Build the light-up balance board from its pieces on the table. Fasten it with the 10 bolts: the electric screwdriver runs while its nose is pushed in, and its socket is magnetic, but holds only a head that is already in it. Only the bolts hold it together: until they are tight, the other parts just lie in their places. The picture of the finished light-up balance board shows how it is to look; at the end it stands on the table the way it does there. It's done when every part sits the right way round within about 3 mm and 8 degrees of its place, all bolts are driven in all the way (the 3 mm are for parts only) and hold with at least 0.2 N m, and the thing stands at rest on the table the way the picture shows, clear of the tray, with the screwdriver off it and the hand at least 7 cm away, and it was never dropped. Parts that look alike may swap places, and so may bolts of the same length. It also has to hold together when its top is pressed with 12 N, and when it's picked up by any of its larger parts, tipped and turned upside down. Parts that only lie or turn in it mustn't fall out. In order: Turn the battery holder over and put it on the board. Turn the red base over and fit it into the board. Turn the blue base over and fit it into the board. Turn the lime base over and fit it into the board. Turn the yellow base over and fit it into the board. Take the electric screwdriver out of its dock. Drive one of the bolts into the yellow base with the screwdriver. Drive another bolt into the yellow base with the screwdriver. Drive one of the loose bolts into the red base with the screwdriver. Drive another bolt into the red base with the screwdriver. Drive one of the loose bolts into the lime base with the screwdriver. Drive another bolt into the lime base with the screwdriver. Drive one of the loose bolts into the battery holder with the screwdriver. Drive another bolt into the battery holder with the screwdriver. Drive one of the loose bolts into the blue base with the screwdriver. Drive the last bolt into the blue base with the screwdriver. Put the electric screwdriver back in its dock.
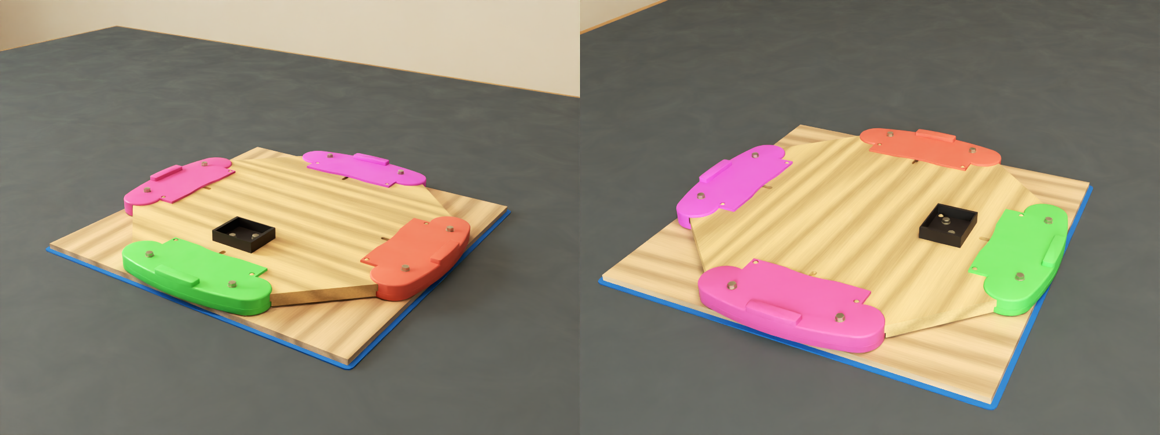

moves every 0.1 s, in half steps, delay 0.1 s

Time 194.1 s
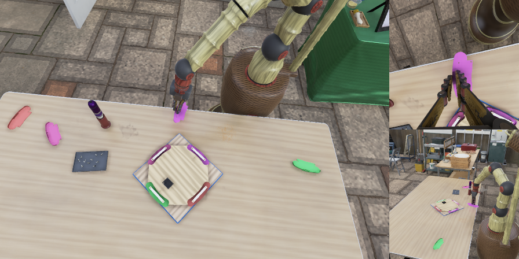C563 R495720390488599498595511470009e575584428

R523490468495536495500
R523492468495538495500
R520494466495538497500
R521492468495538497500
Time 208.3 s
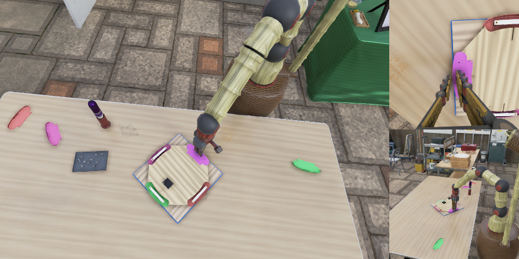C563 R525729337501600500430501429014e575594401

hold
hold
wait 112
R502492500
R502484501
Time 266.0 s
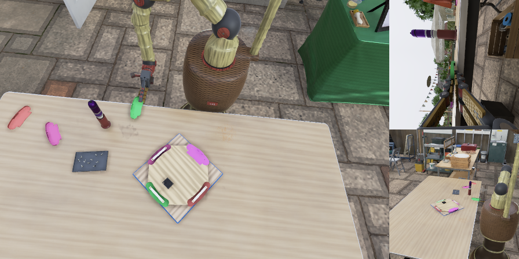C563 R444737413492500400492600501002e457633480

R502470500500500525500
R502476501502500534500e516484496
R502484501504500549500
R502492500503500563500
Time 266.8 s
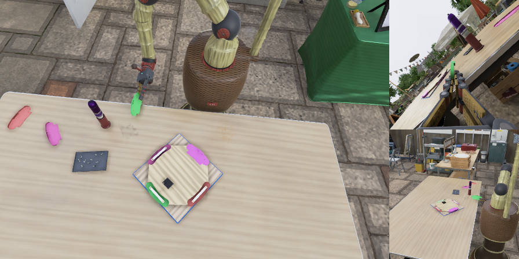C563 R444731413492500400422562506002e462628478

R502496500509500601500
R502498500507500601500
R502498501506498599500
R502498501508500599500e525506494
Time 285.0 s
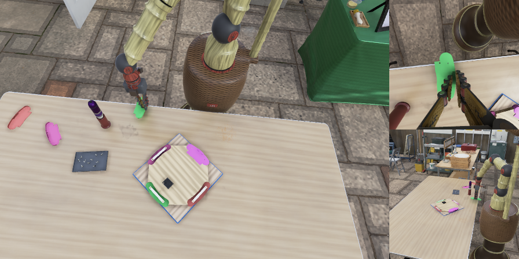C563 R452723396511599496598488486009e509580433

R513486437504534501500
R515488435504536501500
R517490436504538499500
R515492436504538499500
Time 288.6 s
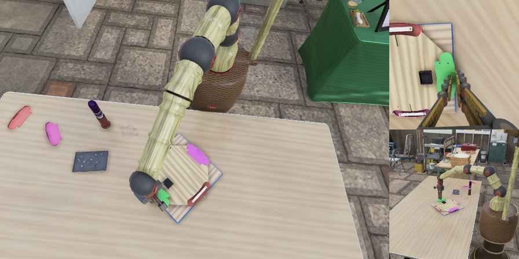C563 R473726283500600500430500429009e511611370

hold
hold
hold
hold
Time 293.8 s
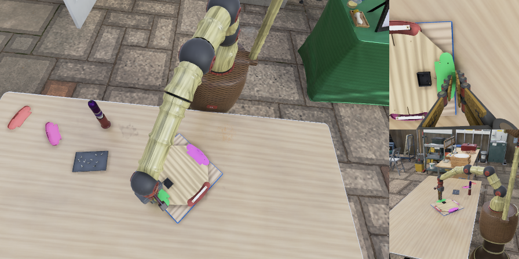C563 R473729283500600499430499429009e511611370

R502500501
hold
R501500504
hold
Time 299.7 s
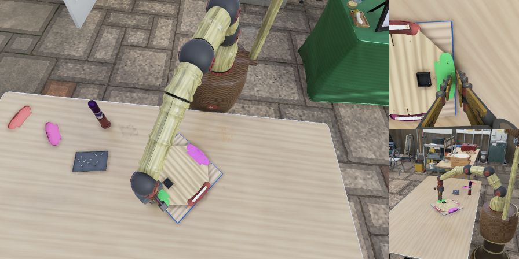C563 R473729283500600499430499429014e511612370

hold
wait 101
R503494503
R503488503
R503476503
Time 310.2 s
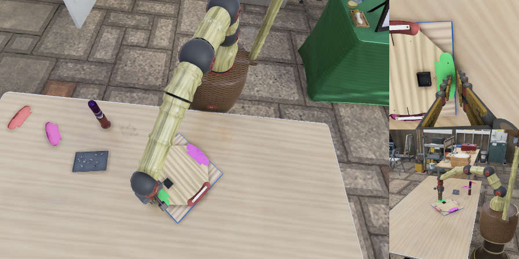C563 R473729283500600499430499429015e511611370

R503462503
R503450503
R501444504
R500444502
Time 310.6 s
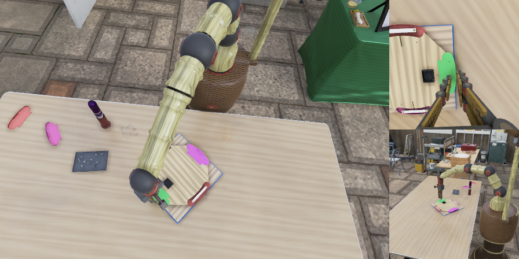C563 R473721283500600499430499429015e512608371

R500452502
R500466502
R502476501
R502486501
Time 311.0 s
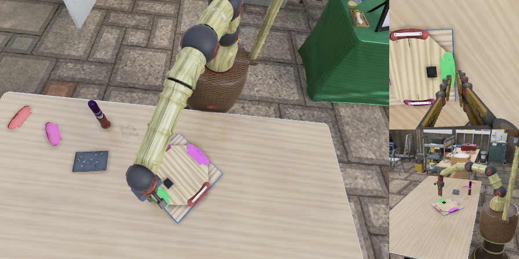C563 R473713283500600499430499429015e513603373

hold
hold
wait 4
B500498500
B500492500
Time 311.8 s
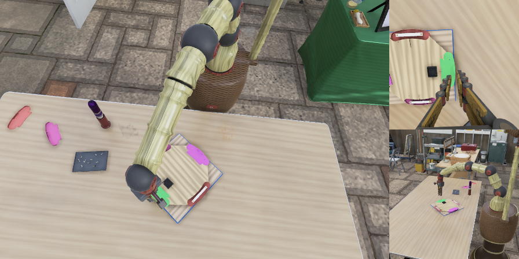C563 R473712283500600499430499429015e512602373

B500483500
B500472500
B499462500
B499454500
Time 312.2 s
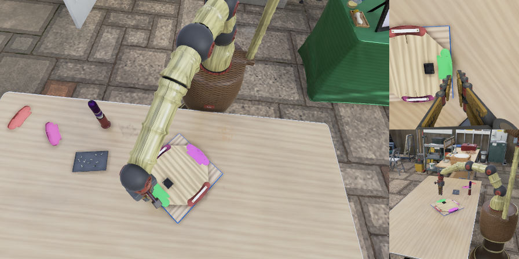C563 R467712283499600499430499429015e506602374

B500446499
B500439499
B499435499
B499432500
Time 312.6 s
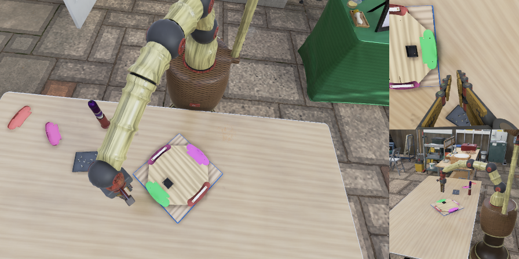C563 R444712285499600499430499429015e484602376

B499430500
B499431499
B499433499
B499437499
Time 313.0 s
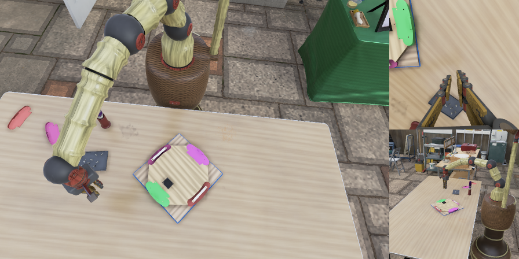C563 R415712288500600499430499429015e455602378

B500442500
B500449500
B499457500
B499466499
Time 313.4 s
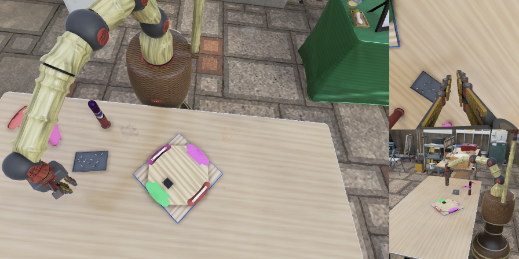C563 R390712290500600499430499429015e430602380

B500477499
B500488500
hold
hold
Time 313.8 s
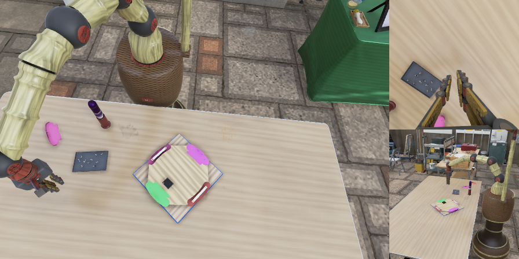C563 R379712292500600499430500429015e420602382

hold
hold
hold
hold
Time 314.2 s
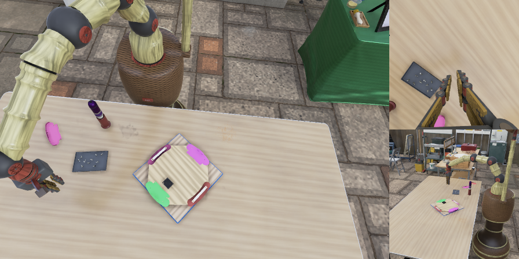C563 R380712292500600499430499429015e419602382

hold
hold
hold
hold
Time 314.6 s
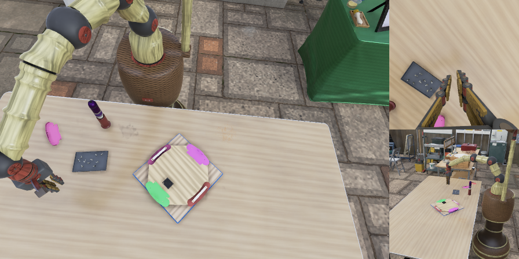C563 R380712292500600499430499429015e420602381

hold
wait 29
R496496509500502500500
R488496517500506500500
R473496532500510500500
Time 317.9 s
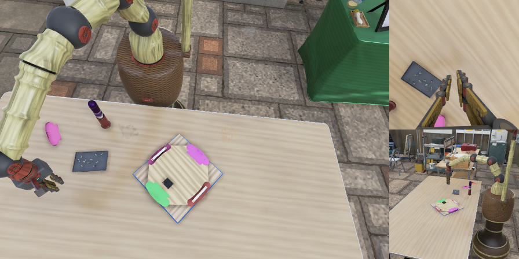C563 R378712293500600499428499430015e419602382

R460494545499516502500
R445496559499522502500
R435496570500524502500
R430498575500526502500
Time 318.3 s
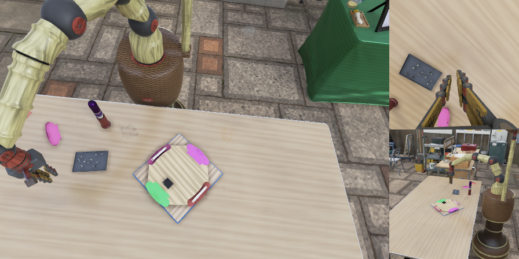C563 R367712304499600499419498441015e415598389

R430496575500526502500
R432498577500526502500
R432500575501526504500
R432502575501526504500
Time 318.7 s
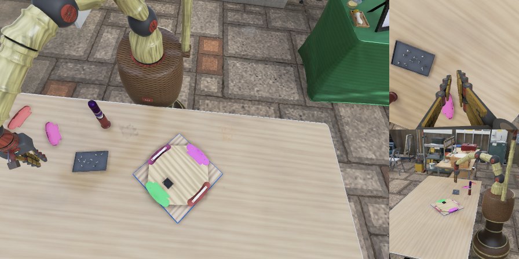C563 R354713318498600499410498456015e410595395

R434500574500526502500
R434502574500526502500
R432500575499528504500
R430502575501526504500
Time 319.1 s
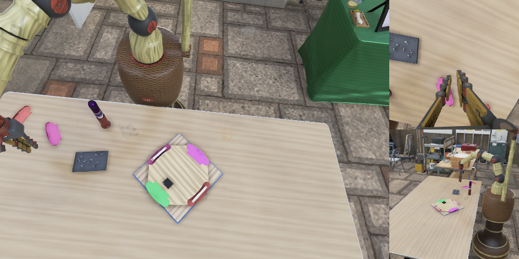C563 R339714334496600499404496474015e404593402

R430502573500526502500
R429506571500526502500e465520525
R430508573501526504500
R430510575501526504500
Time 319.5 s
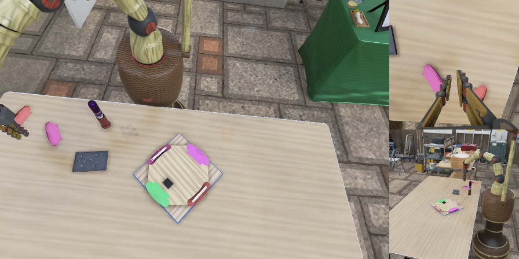C563 R322716351495600500400495496015e396595411

R426504574499526504500
R426508576500526502500
R429508578500526502500
R432510573501526504500
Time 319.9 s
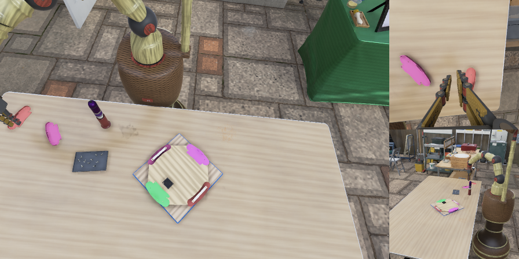C563 R308718365494600501401494513015e389597415

R436512565501524504500
R448520554501520504500
R459528543499514504500
R476532527499508502500
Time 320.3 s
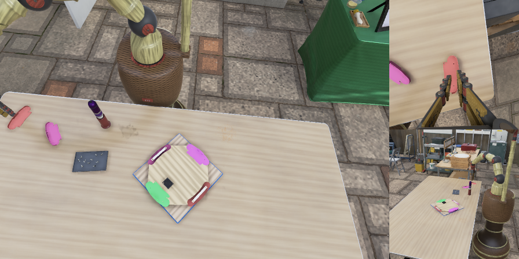C563 R295722378493600502404493529015e382602420

R487528516500504502500
R498522507
R501514504
R500504502
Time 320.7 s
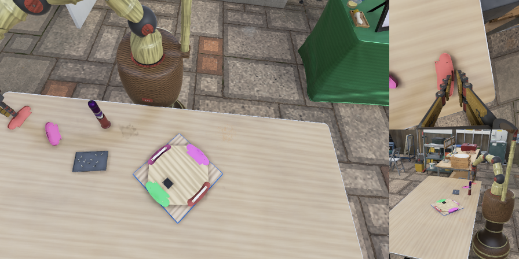C563 R292729380492600502405492531015e378606421

hold
hold
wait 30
R502500501
R505506503
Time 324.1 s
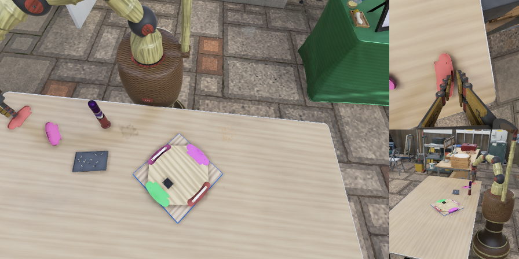C563 R292729380492600503405492531015e378607421

R505510503
R503510503
R501508504
R501506504
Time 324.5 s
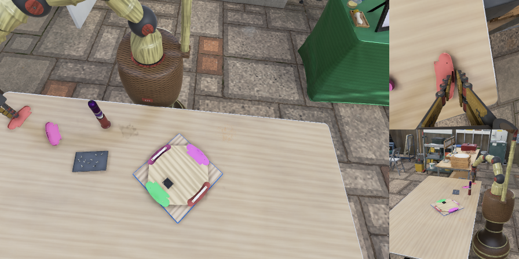C563 R292732381492600503405492531015e378608421

hold
R502500501500502500485
hold
hold
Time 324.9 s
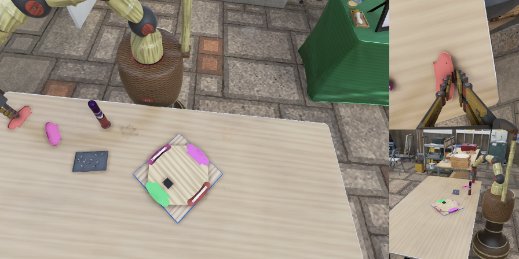C563 R292733381492600503405492531015e377609421

hold
hold
hold
hold
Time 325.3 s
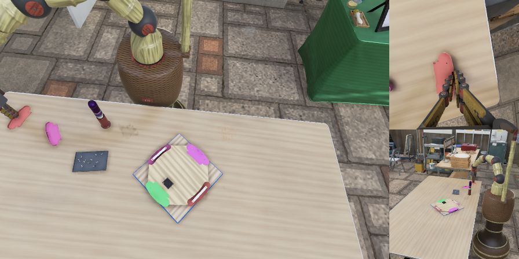C563 R292733381493600503406492532004e377609421

hold
hold
hold
hold
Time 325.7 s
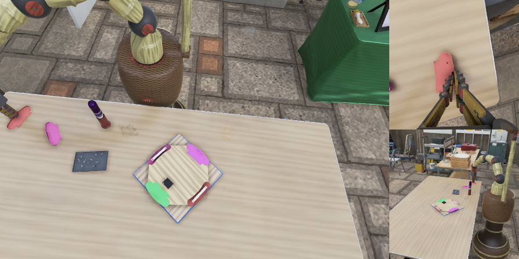C563 R292733381492600503406492532003e377609421

hold
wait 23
R502492501
R502482501
R500466502e495478497
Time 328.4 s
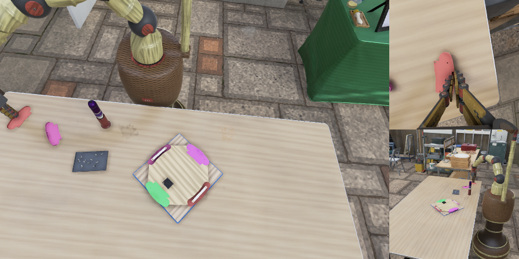C563 R292733381492600503406492532003e377609421

R500450502e493460496
R500440502e493450496
R502438501e493448498
R502432501e495442497
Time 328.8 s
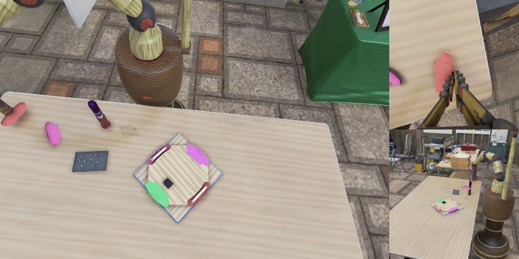C563 R292721381492600503406492532003e377596421

R502428501e495440497
R502432501e495444497
R502438501e493452498
R502448501e493460498
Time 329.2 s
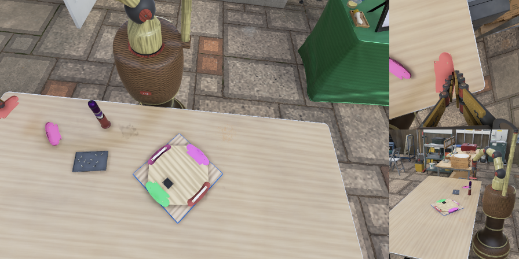C563 R292707381492600503406492532003e377583421

R502460501
R502476501
R503490503
hold
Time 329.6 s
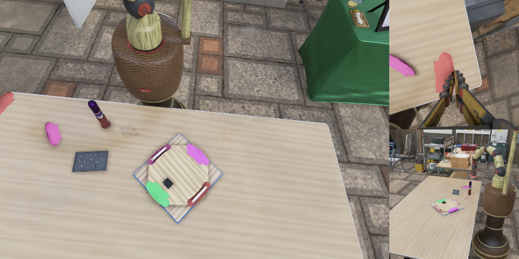C563 R292703381492600503406492532003e378579421

hold
hold
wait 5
R509496504498498500500
R517498510
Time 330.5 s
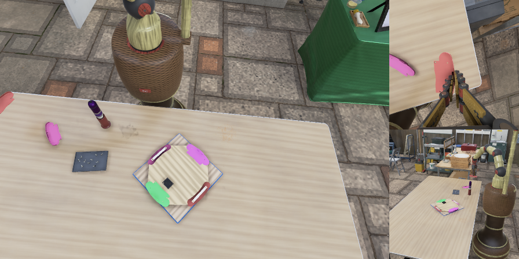C563 R292702381492600502405492531003e378578421

R532502519500496500500
R548506525500492500500
R564512534500490500500
R576514539502488500500
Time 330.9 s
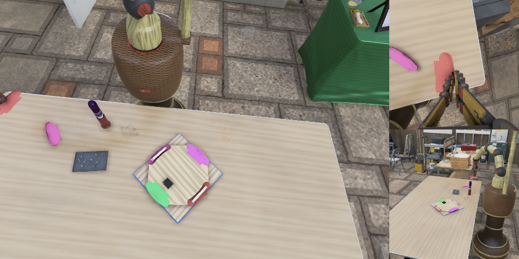C563 R299704385492600502404492527003e381575423

R580518542502488500500
R579520542501488498500
R576524541500488498500
R574526539500488498500
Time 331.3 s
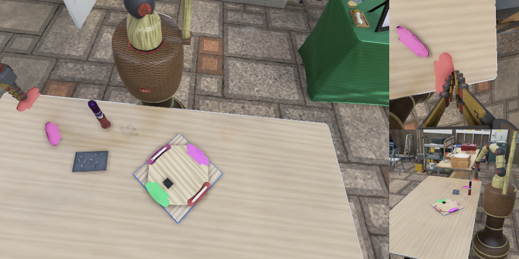C563 R316709393492600502402491519003e389568427

R574528539500490498500
R574530539500490498500
R569532536500490500500
R564536535500490500500
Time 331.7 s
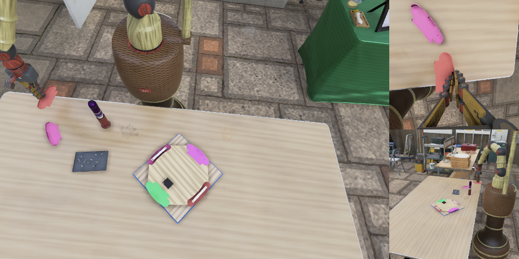C563 R331716401492600500401492511003e395565431

R552540528501492498500
R540544521500494498500
R526542514500496500500
R517536510500498500500
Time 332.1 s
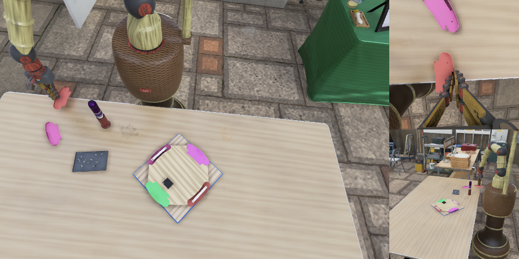C563 R341725406493600500400493506003e396567432

R507524504
R502514501
R502506500
hold
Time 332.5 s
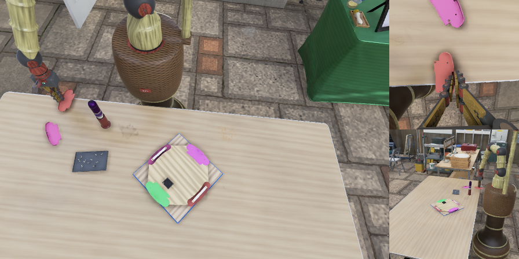C563 R342731407493600500400493505003e394571431

hold
hold
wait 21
R502498501
R500504502
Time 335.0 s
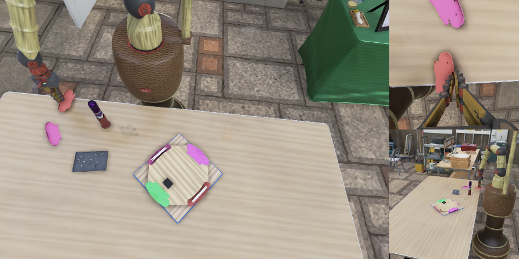C563 R342731406493600500400493505003e394571430

R500508502
R500508502
R503504503500500500514
R503500503500500500508
